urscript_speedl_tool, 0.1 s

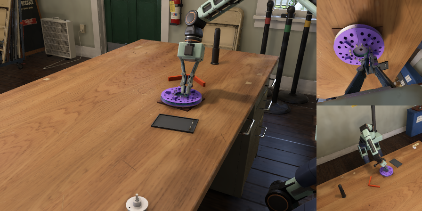R 113 449 1114, -14 88 -45, 94 -3 -35, 5. Base. Camera 509, 0 42 91, 100 -1 0

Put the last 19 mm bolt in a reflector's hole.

speedl(in_tool([0.000, 0.000, 0.000, 0.00, 0.00, 0.00]), a=5)
rq_move(246)
set_base([0.000, 0.000, 0.00])
